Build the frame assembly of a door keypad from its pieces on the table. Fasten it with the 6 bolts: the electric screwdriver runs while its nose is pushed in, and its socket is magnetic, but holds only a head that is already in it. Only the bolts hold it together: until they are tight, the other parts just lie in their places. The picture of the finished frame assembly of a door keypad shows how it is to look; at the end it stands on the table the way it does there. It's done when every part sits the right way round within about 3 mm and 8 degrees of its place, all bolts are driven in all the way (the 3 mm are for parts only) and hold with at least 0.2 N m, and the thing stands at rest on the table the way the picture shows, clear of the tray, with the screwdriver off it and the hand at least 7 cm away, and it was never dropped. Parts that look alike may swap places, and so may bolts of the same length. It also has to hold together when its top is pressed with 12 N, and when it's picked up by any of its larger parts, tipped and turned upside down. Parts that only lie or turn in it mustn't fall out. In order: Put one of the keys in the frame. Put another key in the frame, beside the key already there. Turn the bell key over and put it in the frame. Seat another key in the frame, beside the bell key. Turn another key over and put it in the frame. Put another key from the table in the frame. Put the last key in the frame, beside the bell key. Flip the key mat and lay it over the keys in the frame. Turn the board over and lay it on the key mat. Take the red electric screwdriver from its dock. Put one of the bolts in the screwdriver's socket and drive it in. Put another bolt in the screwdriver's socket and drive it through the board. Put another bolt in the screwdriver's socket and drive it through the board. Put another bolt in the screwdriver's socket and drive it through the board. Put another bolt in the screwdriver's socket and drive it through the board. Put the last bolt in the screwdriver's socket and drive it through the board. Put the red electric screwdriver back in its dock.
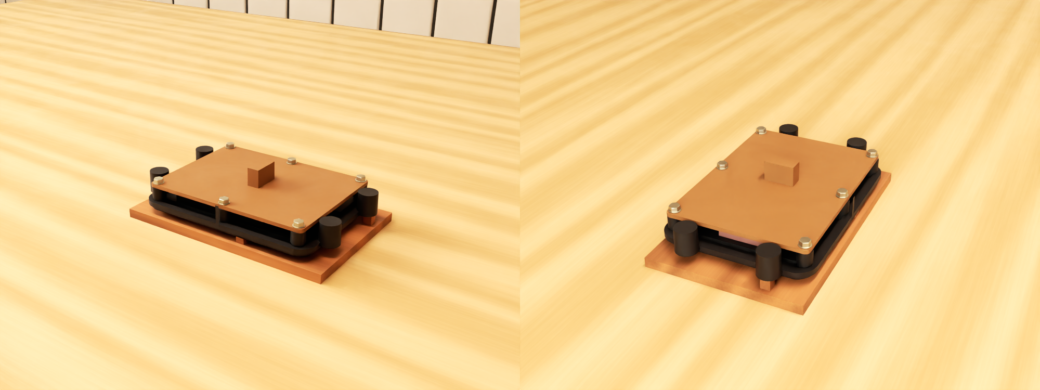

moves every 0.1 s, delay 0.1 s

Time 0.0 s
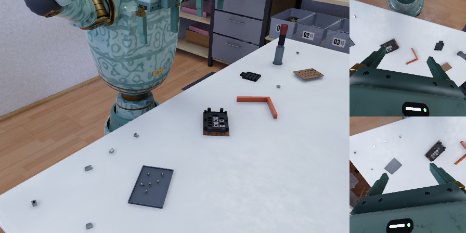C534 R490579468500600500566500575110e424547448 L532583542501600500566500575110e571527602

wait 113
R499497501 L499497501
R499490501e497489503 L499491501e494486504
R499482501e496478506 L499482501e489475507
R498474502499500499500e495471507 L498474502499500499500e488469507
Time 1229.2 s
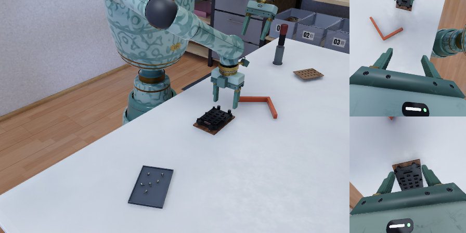C534 R549659512501600499578499437071e492566483 L580615569472591469425500566077e601544653

B499556500
B499557500
B500556500
B500553500
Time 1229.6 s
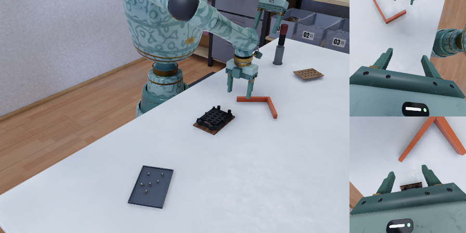C534 R565658530501600499578499437071e507566501 L595615587472591469425500566077e616544671

B500550500
B500545500
B500538500
B500531500
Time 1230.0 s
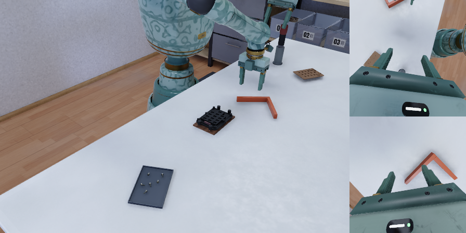C534 R579658546501600499578499437071e521566517 L609615602472591468425500566077e631544686

B500523500
B500515500
hold
hold
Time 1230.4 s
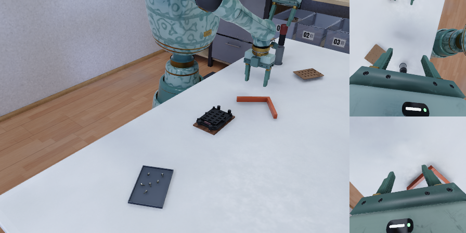C534 R585658552501600499578499437071e528566525 L615615609472591468425500566077e637544694

hold
hold
hold
hold
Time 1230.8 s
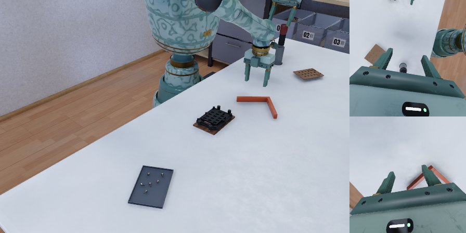C534 R584659552501600499578499437071e528566525 L615615608472591469425500566077e638544694

hold
hold
hold
hold
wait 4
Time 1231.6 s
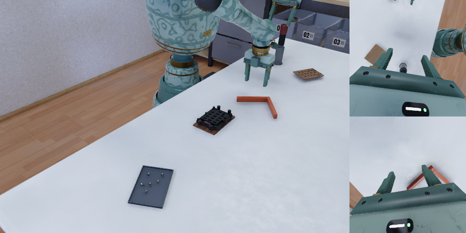C534 R584659552501600499578499437071e528566525 L615615608472591469425500566077e638544694

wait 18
L501499499500500500523
L505498497501499499500
L511496494502499499500
L519495489504498498500
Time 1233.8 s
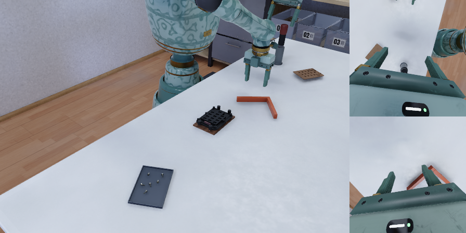C534 R584658552501600499578499437071e528566525 L616615607473591469425500566100e638544694

L528497482505497497500
L536498476506496496500
L540500474507495496500
L541501475507495496500
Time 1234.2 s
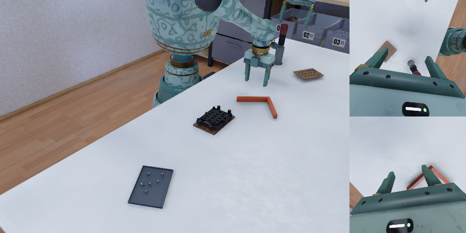C534 R584659552501600499578499437071e528566525 L629613599478594476422498562100e639542684

L537507478507495495500
L530517482507496494500
L522528488506496494500e497508468
Re500500500 L513539494506495495500
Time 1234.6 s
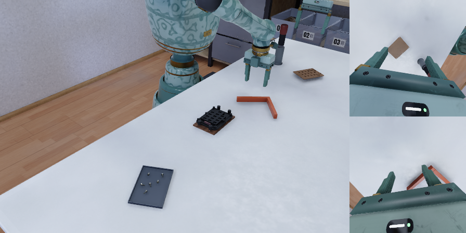C534 R584659552501600499578499437071e528566525 L644618590485598485418496557100e638542668

L506547499506495495500e499518477
L504554501507495494500
L504549498506495494500
L502548499505496495500
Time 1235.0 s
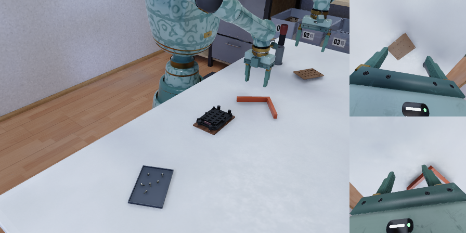C534 R584659552501600499578498437071e528567525 L647636589492599492414497551100e637550657

L504543498504496495500
L509536494504497496500
L511527492502498497500
L510516493501499498500
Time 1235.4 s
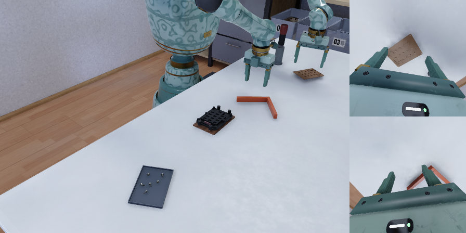C534 R584659552501600499578499437071e528567525 L650656587499600500411499546100e635561647

L507507495
hold
hold
hold
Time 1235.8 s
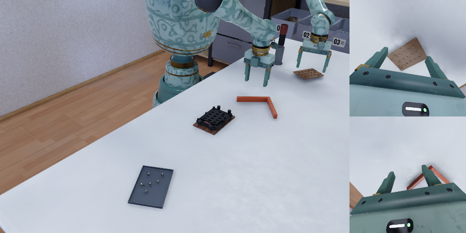C534 R584659552501600499578499437071e528567525 L652659585500600501411499545100e632566643

hold
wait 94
L500499501500501500505
L500500502500503500500
L500501502500507500500
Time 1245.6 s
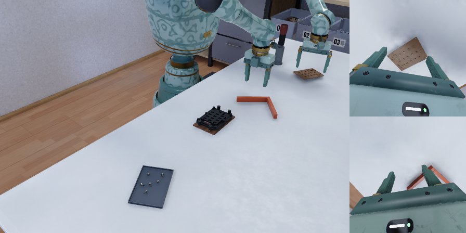C534 R584659552501600499578499437071e528567525 L652659585500600500411500546105e633566643

L501502504500514500500e502507506
L501503506500520500500
L501505509500526500500
L502506509500530500500
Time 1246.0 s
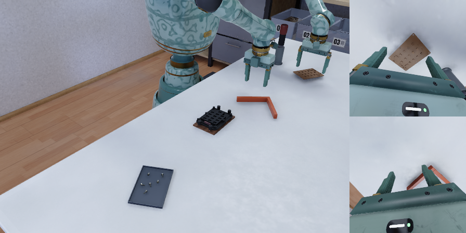C534 R584659552501600499578499437071e528566525 L653660587500600500424500565105e633567645

L502506509500530500500
L501507508500527501500
L501509506500521501500
L500511504500514500500
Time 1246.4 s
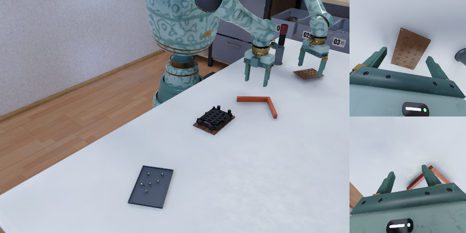C534 R584659552501600499578499437071e528567525 L654663591499600500458499591105e634569648

L500511502500507500500
L499510501
L499508500
L500505500500500499500
